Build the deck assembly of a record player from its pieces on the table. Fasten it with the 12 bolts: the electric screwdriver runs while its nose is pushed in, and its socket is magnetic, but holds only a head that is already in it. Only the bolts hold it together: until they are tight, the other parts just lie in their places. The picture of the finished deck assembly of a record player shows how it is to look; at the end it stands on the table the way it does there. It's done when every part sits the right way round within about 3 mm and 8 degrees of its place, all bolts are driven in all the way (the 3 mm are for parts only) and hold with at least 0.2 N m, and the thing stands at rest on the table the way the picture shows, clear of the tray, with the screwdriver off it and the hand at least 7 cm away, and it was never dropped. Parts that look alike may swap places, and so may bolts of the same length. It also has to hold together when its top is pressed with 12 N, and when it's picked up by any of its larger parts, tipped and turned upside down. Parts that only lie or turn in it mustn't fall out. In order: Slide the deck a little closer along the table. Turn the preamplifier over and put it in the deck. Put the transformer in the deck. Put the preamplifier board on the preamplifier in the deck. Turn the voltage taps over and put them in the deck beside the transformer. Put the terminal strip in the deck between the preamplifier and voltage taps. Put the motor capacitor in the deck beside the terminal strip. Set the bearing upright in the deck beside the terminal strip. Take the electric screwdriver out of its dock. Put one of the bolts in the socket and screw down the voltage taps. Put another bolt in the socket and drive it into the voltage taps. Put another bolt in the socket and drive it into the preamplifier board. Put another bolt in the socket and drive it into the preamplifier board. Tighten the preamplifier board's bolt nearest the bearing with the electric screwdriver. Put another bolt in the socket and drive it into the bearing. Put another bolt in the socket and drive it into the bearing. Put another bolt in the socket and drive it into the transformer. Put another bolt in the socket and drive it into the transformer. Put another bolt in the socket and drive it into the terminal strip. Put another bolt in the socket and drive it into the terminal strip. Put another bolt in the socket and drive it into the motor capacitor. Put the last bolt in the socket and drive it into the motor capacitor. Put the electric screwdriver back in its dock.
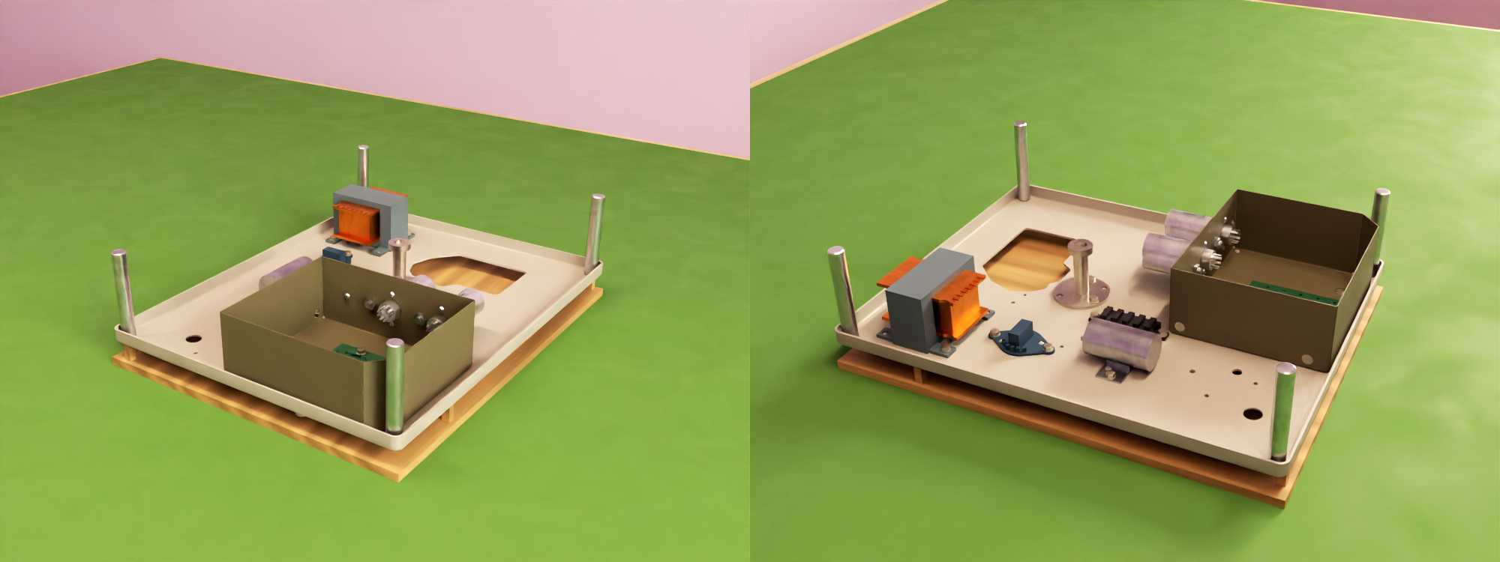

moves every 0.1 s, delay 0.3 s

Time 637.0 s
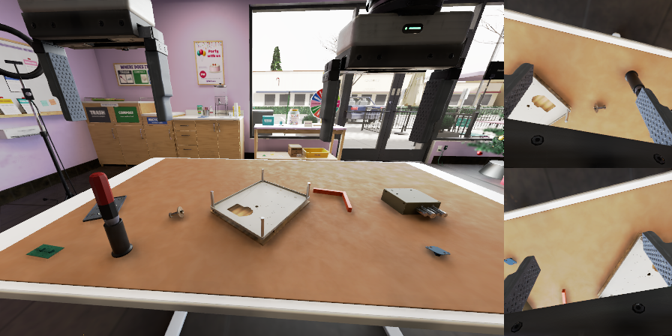C521 R543513309500600500400500506110e593491270 L460506308500600500400500506110e411485266 E504521

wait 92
E500502
E498519
E495548
E491581
E489603
E488606
E490587
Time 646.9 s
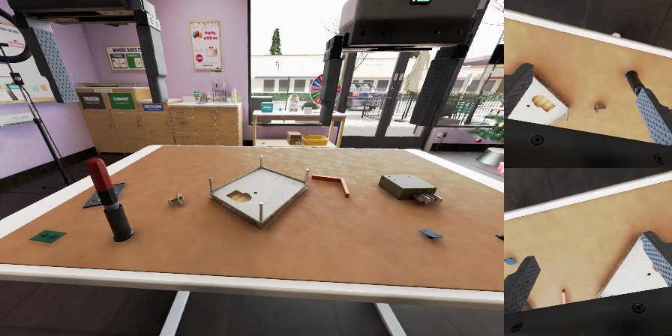C530 R542509310500600500400500504110e593487272 L459502308500600500400500504110e411481266 E503530

E494555
hold
hold
hold
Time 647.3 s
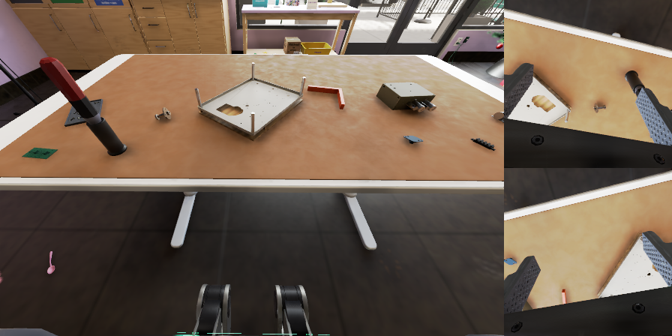C552 R539501315500600500400500501110e591479279 L456494311500600500400500501110e409473267 E500552

hold
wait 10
R500497500 L500497500
R500492500e500492500 L500492500e500492500
R500485500e501484500 L500485500e499484500
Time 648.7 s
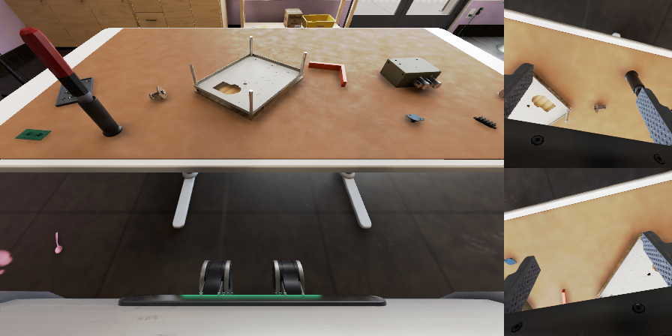C554 R538500316500600500400500501110e591478279 L456493311500600500400500501110e409472267 E500554

R500479500e501477500 L500479500e499477500
R500474500e501473500 L500474500e499473500
R500470500e500469500 L500470500e499469500
R500467500e501466501 L500467500e498465501
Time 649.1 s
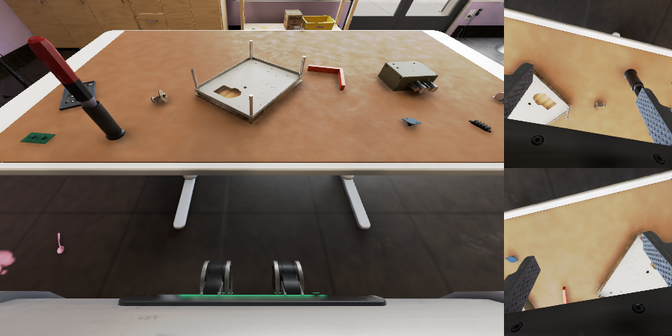C554 R538500316500600500400500501110e591478279 L455493311500600500400500501110e409472267 E500554

R500466500e503463502 L500466500e496462501
R500466500e505461504 L500466500e494460503
R500467500e507461506 L500467500e491460505
R500471500e509463509 L500470500e488462508
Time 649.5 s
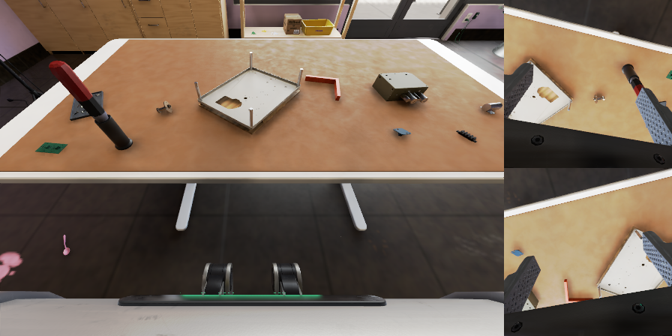C554 R538496316500600500400500501110e589476278 L455489311500600501400500501110e411470266 E500554

R499476500e511467511 L500475500e486466510
R499481500e512473512 L500481500e485471512
R500487501e512479512 L500487500e485478512
Re511487510 Le487485510
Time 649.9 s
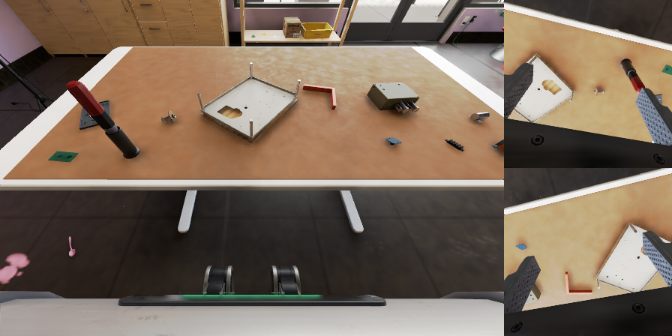C554 R538494316499600500400499501110e588475276 L456487311501600501400501501110e413469264 E500554

Le490491507
hold
hold
hold
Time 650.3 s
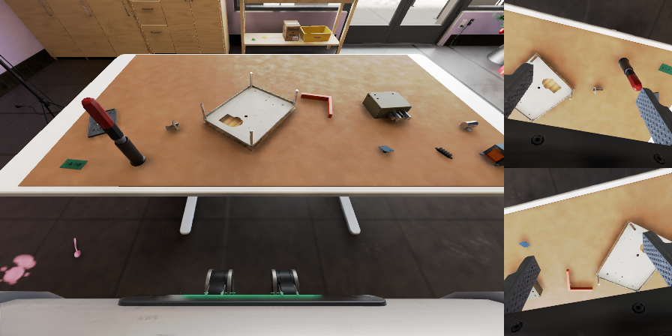C554 R538500316500600500400500501110e591478279 L455493311500600500400500501110e409472267 E500554

hold
hold
hold
hold
hold
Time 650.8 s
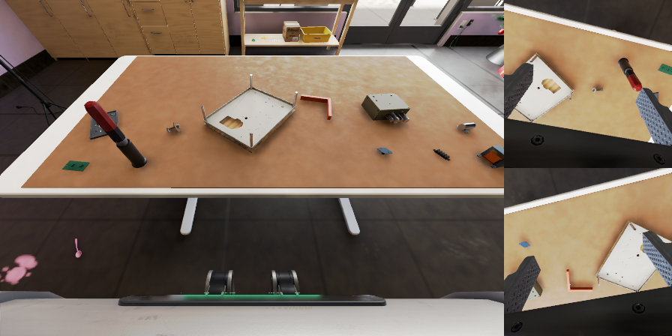C554 R538500316500600500400500501110e591478279 L456493311500600500400500501110e409472267 E500554

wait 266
E489500
E465500
E434500
E414500
E414500
E436500
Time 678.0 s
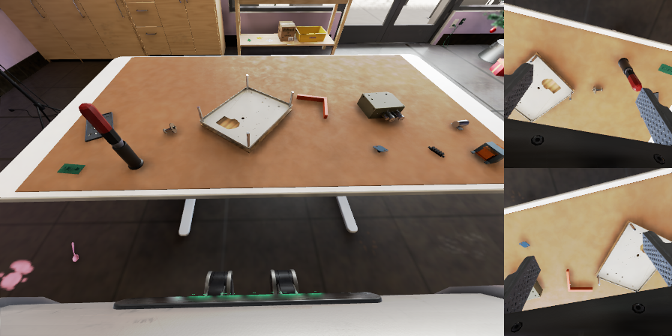C554 R528500320500600500401500489110e585478289 L447493305500600500401500489110e406472256 E493554

hold
hold
hold
hold
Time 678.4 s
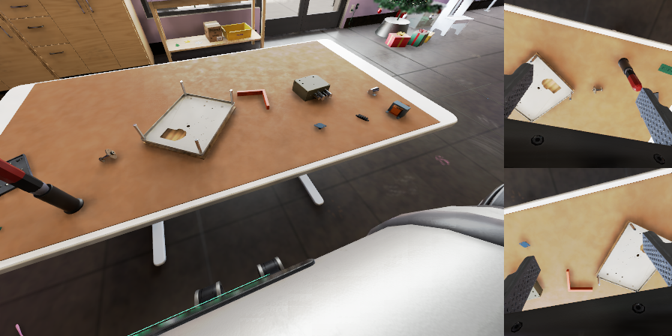C554 R502500323500600500408500461110e565478310 L428493286500600500408500461110e403472227 E477554

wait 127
L500500501500501500500
L501501501501503500500
L501502502501505499500
L501503502502506499500
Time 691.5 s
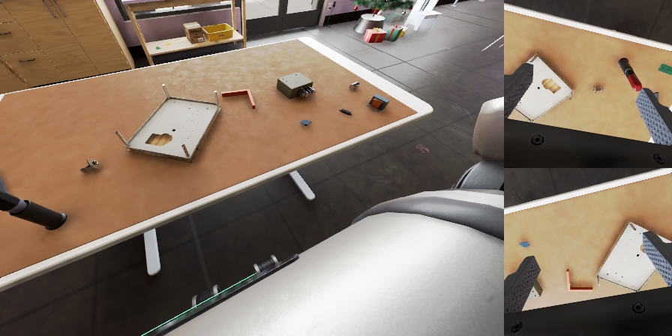C554 R499500323500600500409500458110e562478312 L426493283500600500409500459110e403472224 E475554

L502503503502508499500
L503504504503511499500e499501498
L503504505504513499500
L504505505504515499500
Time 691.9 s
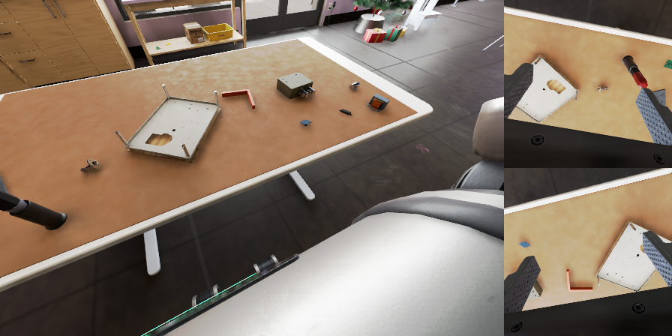C554 R499500323500600500409500458110e562478312 L427494284501600502406502466110e402473224 E475554

L505506506505517499500e496503499
L505506507505519499500
L506506507506521499500e496504498
L507507508507522500500
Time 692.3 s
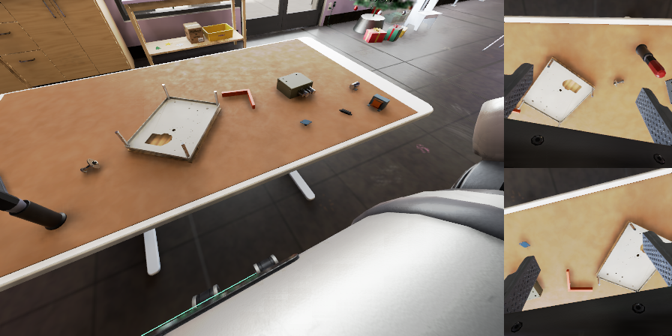C554 R499500323500600500409500458110e562478312 L429496286503600507401504486110e400474224 E475554

L508506507508524500500e494505497
L509506508509526500500
L509507508510527501500e493506496
L510507509511528502500
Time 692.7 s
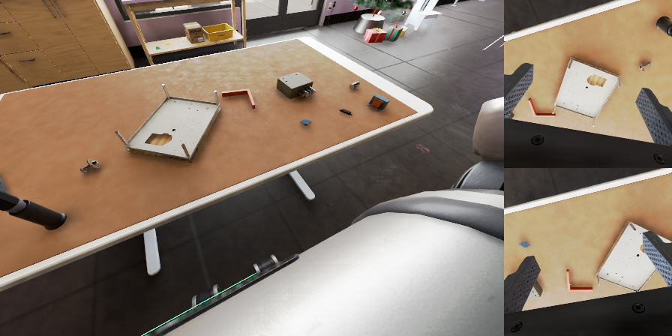C554 R499500323500600500409500458110e562478312 L431498290507599515402505518110e398476223 E475554

L511505509513530503500e493507495
L511505510514531503500
L511504512516531505500e493508495
L510502515519531507500
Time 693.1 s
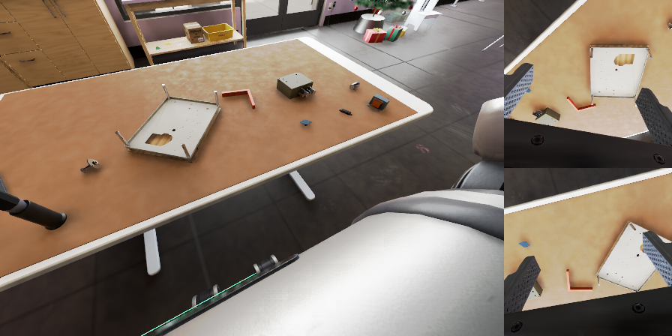C554 R499500323500600500409500458110e562478312 L436502294515595527421495561110e395480222 E475554

L510499518523531509500e492509495
L508495525528531511500
L505487535535529515500e491512496
L500476542541524518500
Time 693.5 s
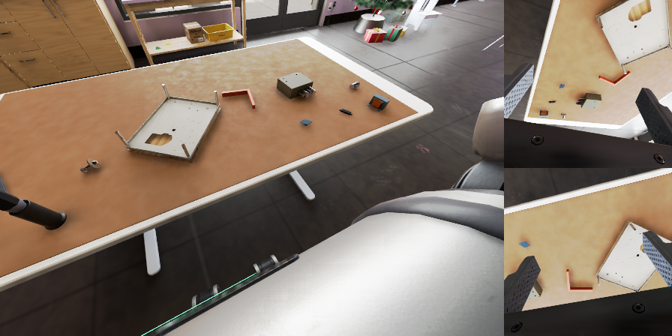C554 R499500323500600500409500458110e562478312 L440502299521589541452473583110e392483220 E475554

L495465544544517519500
L493457541544512519500
L494451534542509518500e495508499
L497448524541508518500
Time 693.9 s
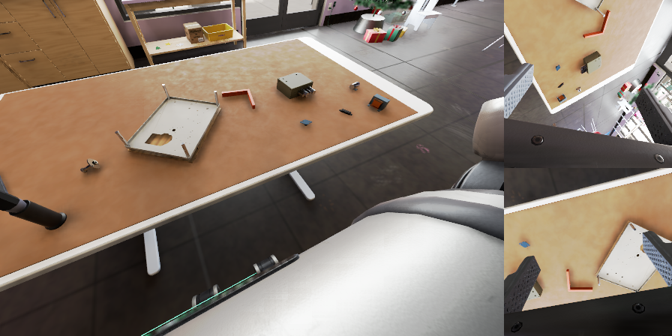C554 R499500323500600500409500458110e562478312 L442495314526563573495425566110e388489220 E475554

L502449515540509518500
L507452505539510519500
L513457496538511521500e496508500
L520464487536512524500
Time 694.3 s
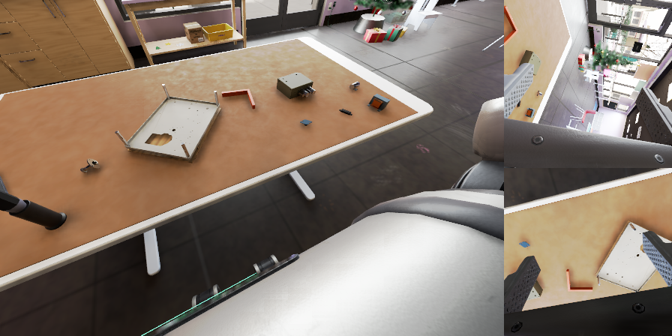C554 R499500323500600500409500458110e562478312 L440475327527517595525404510110e386493220 E475554

L526474480534513526500
L528486476532514527500
L530497472530515528500e496509501
L532509469528515529500
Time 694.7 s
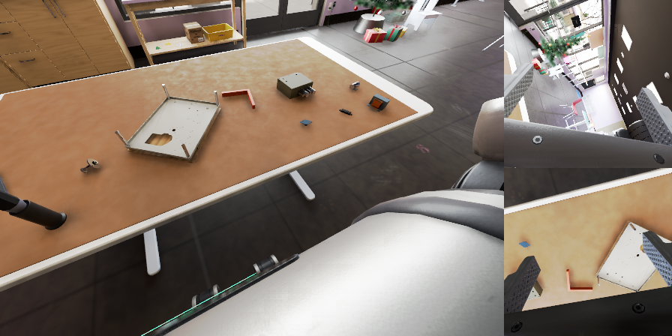C554 R499500323500600500409500458110e562478312 L449458322548475584553432449110e384496221 E475554

L532523468525516531500
L528533468523516533500e497508500
L523543470521516534500
L516552473518515534500e497509501
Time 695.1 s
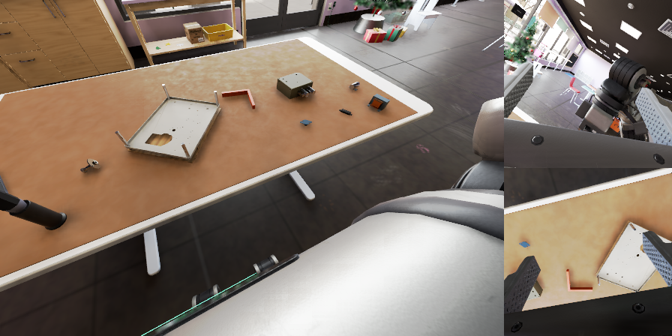C554 R499500323500600500409500458110e562478312 L460459311573470561557478421110e383500221 E475554

L509558475515515534500
L502562478513514534500e497508500
L494564481511514534500
L486564485508513533500e498507501
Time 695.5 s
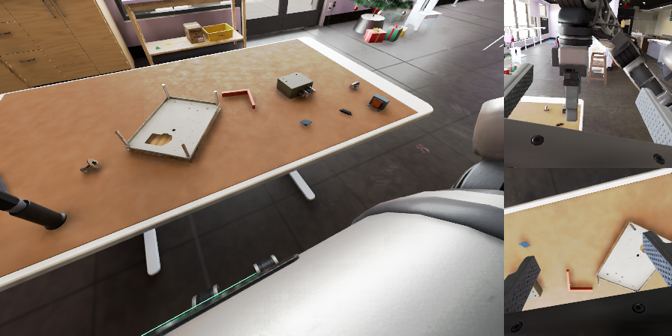C554 R499500323500600500409500458110e562478312 L468479299593497537536527411110e381503220 E475554

L479563487506511533500
L473559489504510532500e498506500
L468554490503509531500
L463550492501507530500e498506500
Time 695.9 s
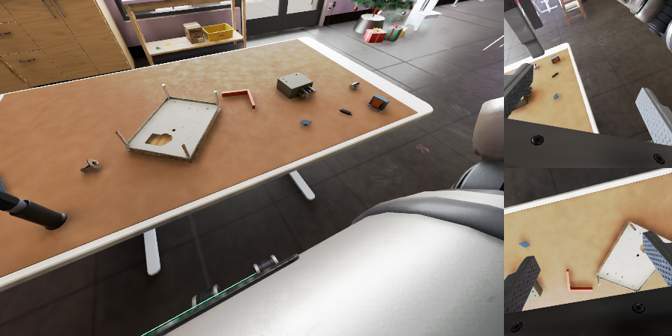C554 R499500323500600500409500458110e562478312 L463509291588543520495551414110e380506220 E475554

L461544492500506528500
L460538493499505527500e499505501
L460533493498505525500
L460527494497503523500
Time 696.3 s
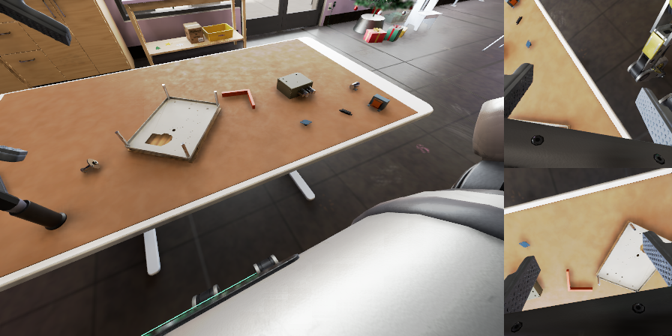C554 R499500323500600500409500458110e562478312 L450528288567573514467546418110e379509220 E475554

L462522494497502521500e499504501
L464517494497502520500
L467514494497501518500
L471511495497500515500e500503500
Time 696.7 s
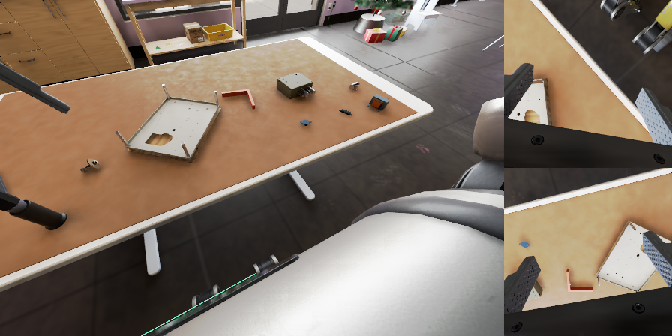C554 R499500323500600500409500458110e562478312 L431543284535594508447526419110e379511219 E475554

L475508495497500513500
L478506495497500511500
L482503496498500510500
L486503497498500508500e499503501
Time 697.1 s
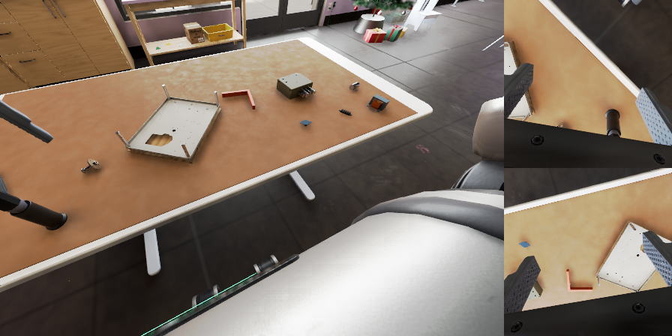C554 R499500323500600500409500458110e562478312 L418547282512599503442510419110e379512219 E475554

L490502498498500505500
L494501498499500503500
hold
hold
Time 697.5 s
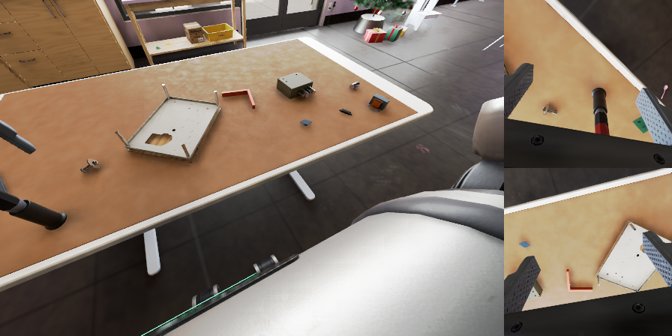C554 R499500323500600500409500458110e562478312 L412549281501600500442501419110e378513219 E475554

L500500500
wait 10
R501500500 L500500501 B500500496
R504500500500501500500 L502500504500501500500 B500500486
R511500501500503500500 L507500510500503500500 B500500471
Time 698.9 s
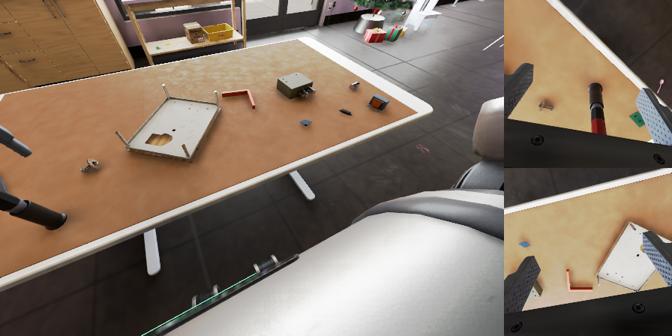C554 R499500323500600500409500458110e562478312 L411549281500600500442500419110e378513219 E475554

R519500501500505500500 L511500517500505500500 B500500456
R523500501500506500500e520501495 L514500521500506500500 B501500443
R521500500500506500500 L514500520500506500500 B501500434
R517500500500505500500e516499493 L512500516500505500500 B501500429
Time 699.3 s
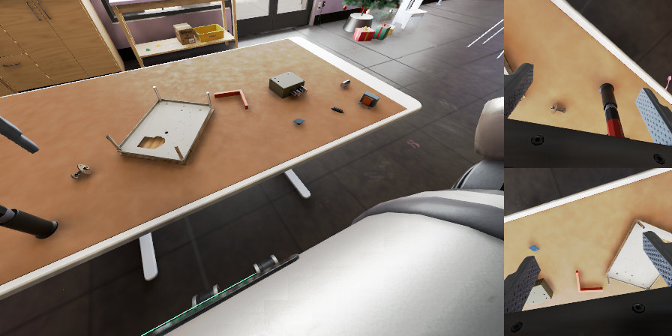C554 R504500323500600500407500462110e566479312 L414549284500600500438500421110e379512224 E475554

R513500500500504500500 L509500511500503500500 B500500427
R507499499 L505500505500502500500 B500500429
L501500501 B500500435
R495500500500499500500 L496500496501499500500 B501500445
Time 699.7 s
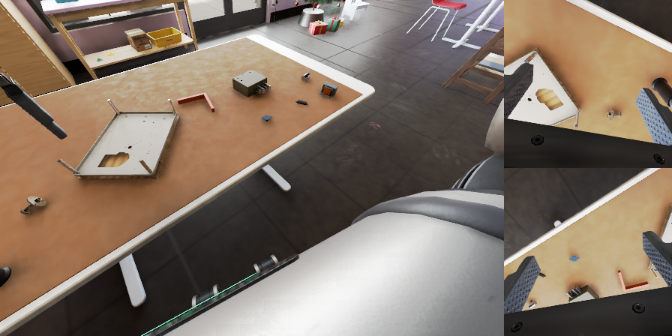C554 R511500323500600500405500469110e573479309 L419549291500600500433500426110e382511232 E475554

R489500500500497500500 L492500490501497500500 B501500456
R483500500500495500500 L489500486500495500500 B500500470
R479500500500494500500 L487500482500494500500 B500500486
R478500499500494499500e478500506 L486500479500494500500 B507500498
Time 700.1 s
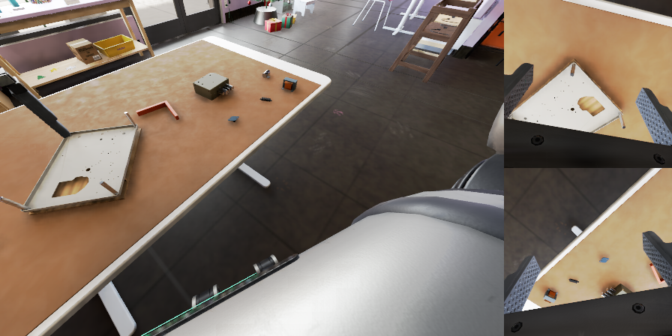C554 R509500323500600500406500467110e571478310 L417549289500600500434500424110e381511228 E475554

R479500499500495499500 L487500481500494500500 B520500502
R485501501500496500500 L491501489 B536500501
R493502503 L496501497 B549500500
R498501502 L499500500499499500500 B555500500
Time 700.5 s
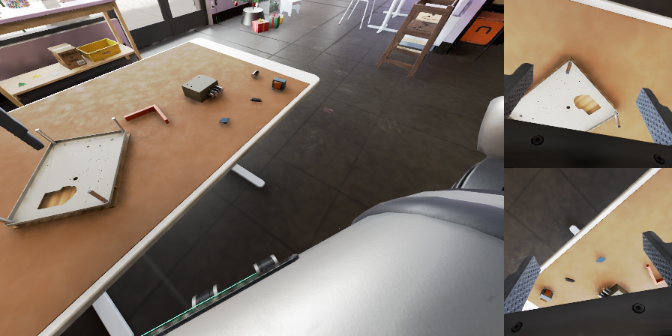C554 R501500323500600500408500460110e564478312 L412548282500600501441500419110e379513222 E475554

B554500500
L500500500500500500500 B548500500
L500500499 B536500501
B520500501
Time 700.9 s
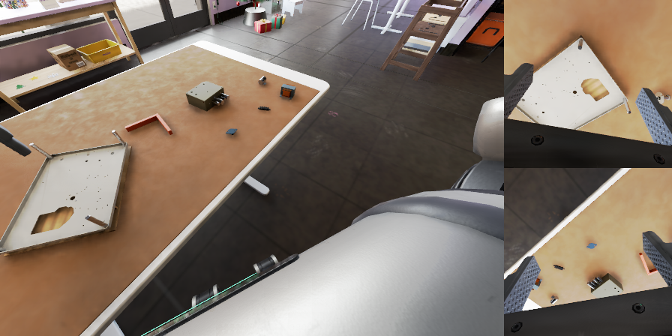C554 R499500323500600500409500459110e563478311 L411548281500600500442500418110e379513219 E475554

R500499498 L500499497 B506500504
R497498497500498500500 L499499494500499500500 B504500514
R490499498500497500500 L495499489500497500500 B510500529
R481501500500495500500 L489501485500495500500 B517501544
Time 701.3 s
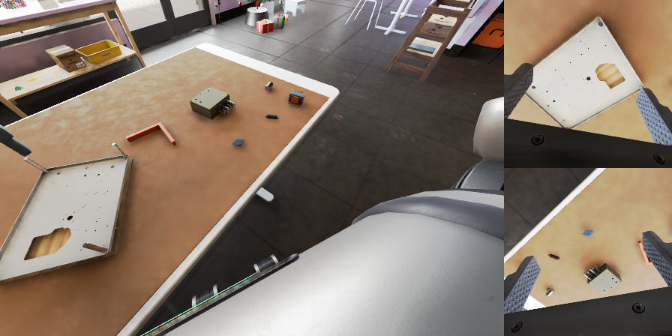C554 R499500323500600500409500459110e562478311 L411549280500600500442500419110e378514219 E475554

R477502499500494500500 L488501481500494500500 B523501557
R479500496500494500500 L490500479500494500500 B527501566
R483500497500495500500 L492500482500495500500 B529502571
R488501499500496500500 L494501488500496500500 B529502572
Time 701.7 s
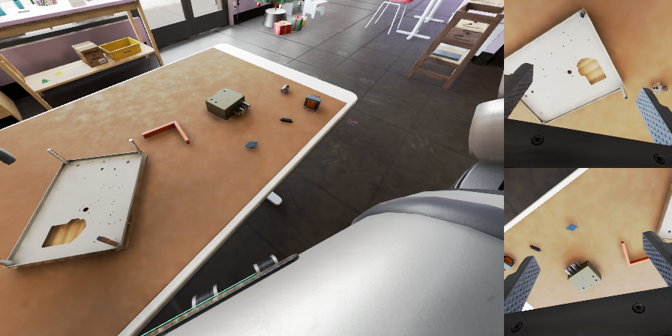C554 R493500323500600499412500453110e556478312 L408548274500600500447500415110e378515213 E475554

R493500498 L496500493 B527502570
R499500499 L500500498 B525501565
R505500501500501500500 L503500504500501500500 B521501555
R510500502500503500500 L505500510500503500500 B517501543
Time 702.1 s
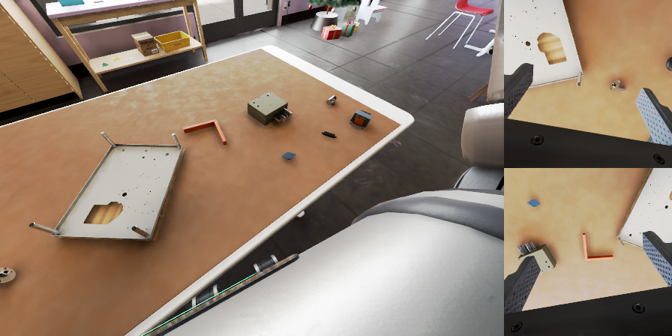C554 R487500322500600499415500448110e551477312 L405549269500600500452500412110e378517206 E475554

R516500502500505500500 L507499516500505500500 B511501528
R521499502501506500500 L510499520500506500500e501491522 B505500513
R523499503500507500500 L512500521500506500500
R521499502500506500500 L511500518500505501500
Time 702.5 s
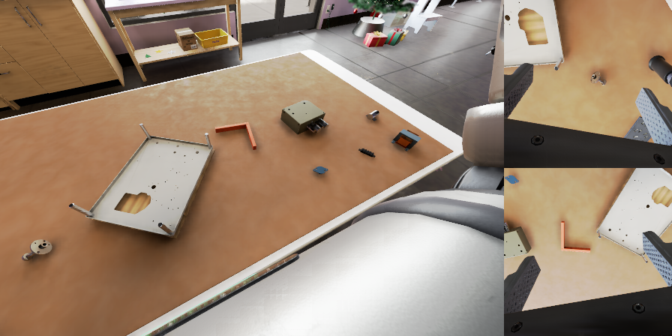C554 R491500322500600499413500451110e555478312 L407548273500600500449500414110e378516210 E475554

R513500501500503500500 L507500512500504500500
R505500500500501500500 L503500506
L501500502
hold
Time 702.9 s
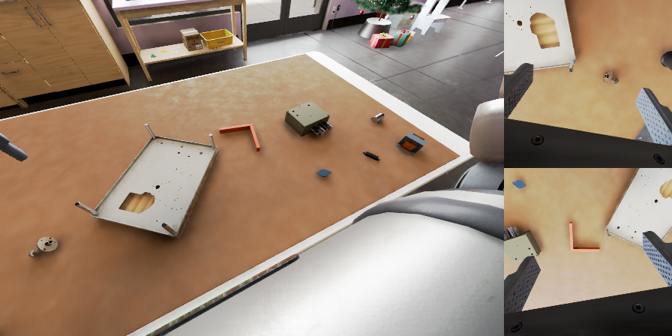C554 R499501323500600500409500458110e562479312 L411549280500600500442500418110e378514219 E475554

hold
hold
hold
L500500500
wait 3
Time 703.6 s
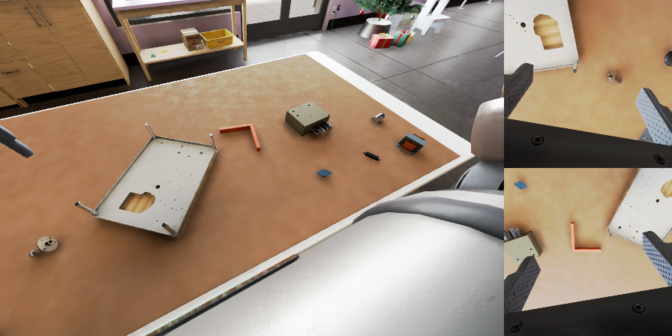C554 R499501323500600500409500458110e562479313 L411549281500600500442500419110e378514219 E475554

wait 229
L500500500500500500491
L506506502500493500500
L514514504500483500482
L524524507500472500500
L532531510500463500486
L537534512500458500500
L537535512500456500485e508502531
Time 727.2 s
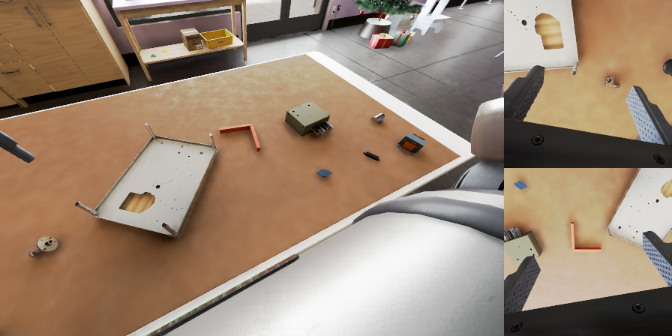C554 R499501323500600500409500458110e562479313 L415553282500600500456500410087e379515223 E475554

L537535512500455499500
L537534512501455499486
L536534511501456500500
L535534511500456500486
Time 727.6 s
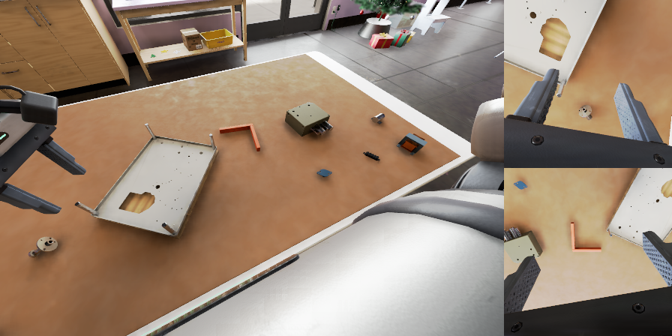C554 R499500323500600500409500458110e562479312 L433569287500600499524500403058e382516236 E475554

L536535511500456500500e519511536
L537537510500456500494
L533537509501463500500
L524536508501473499500
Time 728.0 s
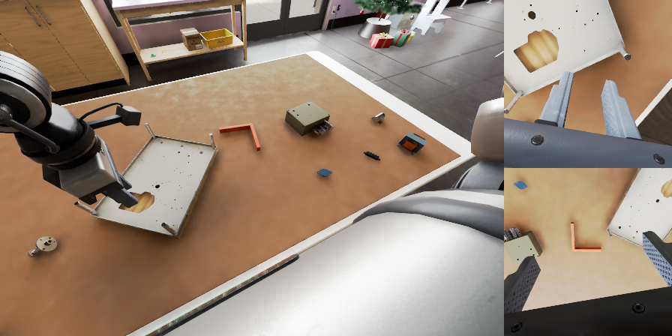C554 R499500323500600500409500458110e562479312 L446582291500600499573500431030e389520252 E475554

L513534506501483499500
L505533502500492500500
L502530500
L502526500
